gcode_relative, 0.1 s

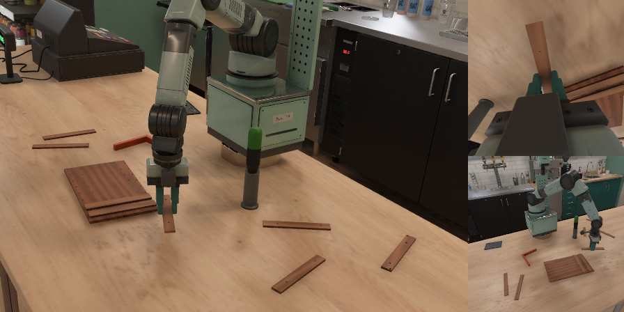R 443 250 59, 0 0 -100, 91 -42 0, 23. Camera 1018 1282 736, -54 -73 -41, -82 57 6

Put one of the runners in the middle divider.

G91 G1 X2.8 Y-10.4 Z-0.2 A0.0 B0.0 C-4.1 S9.9
